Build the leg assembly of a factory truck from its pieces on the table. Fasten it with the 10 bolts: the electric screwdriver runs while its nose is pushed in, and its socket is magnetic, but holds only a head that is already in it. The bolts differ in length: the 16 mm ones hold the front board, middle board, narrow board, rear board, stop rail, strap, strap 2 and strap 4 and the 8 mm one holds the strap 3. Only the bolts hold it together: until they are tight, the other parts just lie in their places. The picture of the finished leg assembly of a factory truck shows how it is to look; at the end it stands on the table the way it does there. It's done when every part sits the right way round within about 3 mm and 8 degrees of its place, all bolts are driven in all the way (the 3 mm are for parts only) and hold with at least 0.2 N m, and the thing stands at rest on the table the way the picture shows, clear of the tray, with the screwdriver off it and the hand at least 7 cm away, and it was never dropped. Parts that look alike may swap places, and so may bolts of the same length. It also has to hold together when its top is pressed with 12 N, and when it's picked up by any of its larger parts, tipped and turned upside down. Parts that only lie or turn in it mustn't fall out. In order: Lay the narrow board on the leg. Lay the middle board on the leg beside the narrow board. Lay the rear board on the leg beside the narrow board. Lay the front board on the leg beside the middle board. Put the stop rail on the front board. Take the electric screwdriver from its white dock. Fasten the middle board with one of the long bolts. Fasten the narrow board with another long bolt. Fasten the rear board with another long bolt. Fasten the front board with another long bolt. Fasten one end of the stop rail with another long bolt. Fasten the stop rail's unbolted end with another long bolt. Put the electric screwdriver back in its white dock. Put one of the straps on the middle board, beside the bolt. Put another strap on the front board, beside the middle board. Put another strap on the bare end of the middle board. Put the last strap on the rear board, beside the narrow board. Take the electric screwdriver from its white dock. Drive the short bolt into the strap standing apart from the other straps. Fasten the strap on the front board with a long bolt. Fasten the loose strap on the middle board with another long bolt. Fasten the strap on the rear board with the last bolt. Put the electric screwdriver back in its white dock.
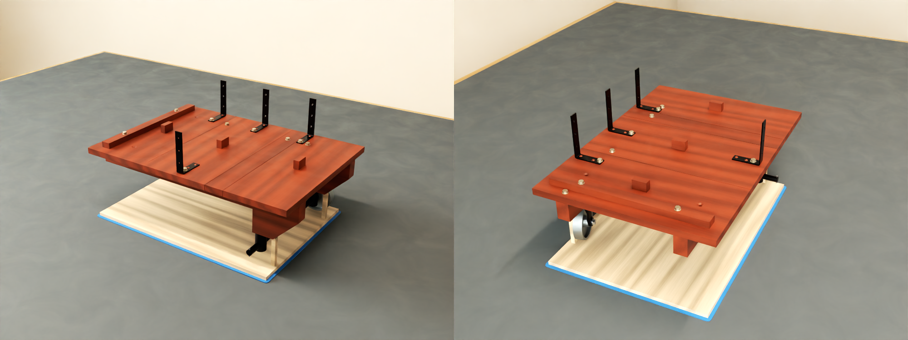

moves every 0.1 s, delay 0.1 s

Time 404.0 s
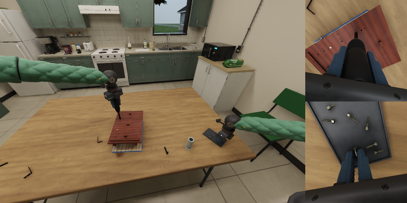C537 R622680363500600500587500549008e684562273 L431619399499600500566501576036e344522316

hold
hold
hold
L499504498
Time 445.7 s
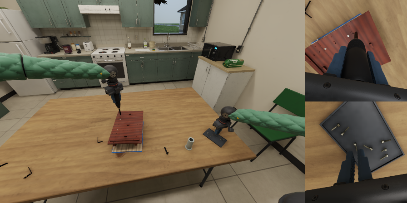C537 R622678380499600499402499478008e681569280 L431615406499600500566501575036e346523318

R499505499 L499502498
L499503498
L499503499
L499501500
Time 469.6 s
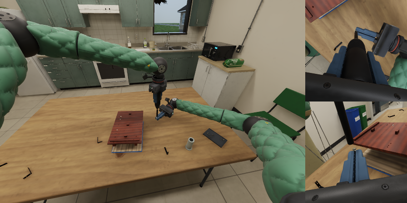C537 R502640384428512431431501572002e630607336 L503599385499600500566500575036e390506338

R499498499 L498505499
L499501499
L499499499
L499498498
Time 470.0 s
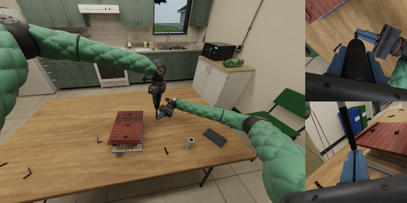C537 R502640384428512431431501572002e631607335 L503601385500600500566500575036e390508338

L499498497
L500498497
hold
L500498500
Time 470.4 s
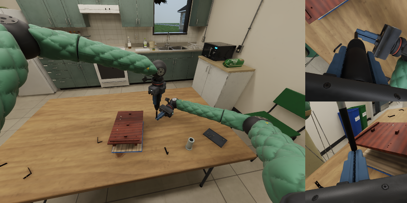C537 R502640384428512431431501572002e631607336 L503602384499600501566500576036e391507338

L500498500499510500500
L499498499499532500500
L499497498500550500500
L498497498500558499500e496523506
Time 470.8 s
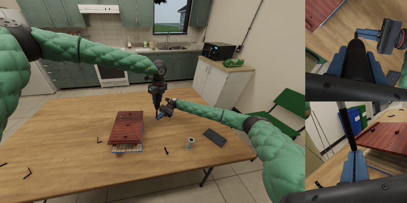C537 R502640384428512431431500572001e630607336 L503602385499600500590501543036e389512340

Re495500504 L499498498500557500500
L500498499500557500500
L500497499500558500500
L499499499499558499500
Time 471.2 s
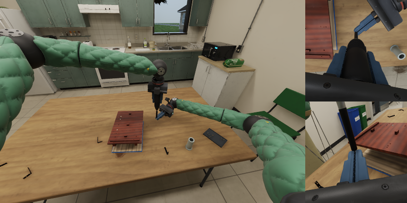C537 R502640384428512431431500572001e631606336 L503601385499600501593501464036e387518341

L499498499500559499500e499520505
L499498498500558499500
L500497498500543500500
L500498498500510500500
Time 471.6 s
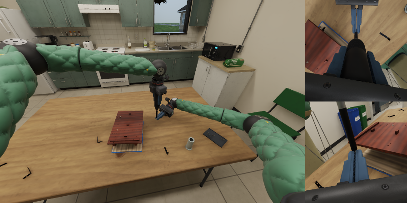C537 R502640384428512431431501572002e631606336 L503601384500600501542501409036e386523342

L500498498500488500500
hold
L499499498500496499500
L499499499500499499500
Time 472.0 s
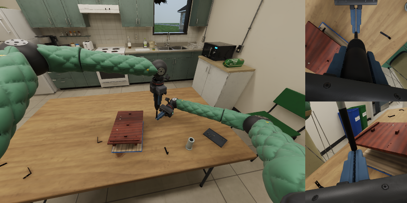C537 R502640384429512431431500572002e631606336 L503601384499600501551501414036e386523342

hold
R499497499
hold
hold
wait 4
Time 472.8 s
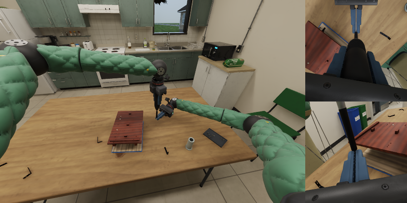C537 R502640384428513431431501572002e631606336 L503601384500600501552501414036e386523342

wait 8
L499497499
L499496499
L499497499
L499498499
L499498498
hold
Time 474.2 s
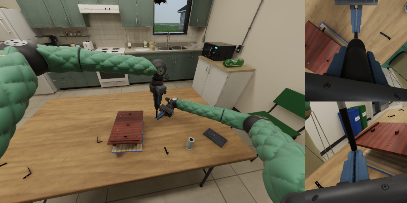C537 R502640384428512431431501572002e631606336 L503601385500600500552500414036e386523342

L500498498
L501498499
L500498500
L499498500500496499500
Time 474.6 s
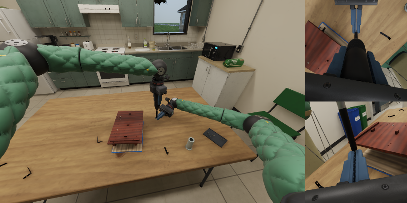C537 R502640384428512431431501572002e631606336 L503601385499600500552501414036e386523342

L498499499501477499500e504499501
L499498498501456500500
L500498498501444501500
L500498499501443500500e509490501
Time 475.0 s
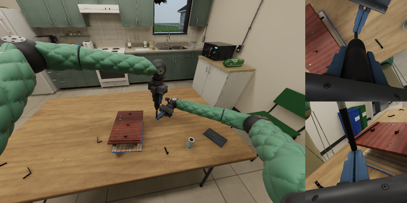C537 R502640384428512431431501572001e631606336 L503601385499600500588501452036e387519341

L499498499501442500500
L499498499501442500500
L499498499501441500500
L499498499500443500500e511489500
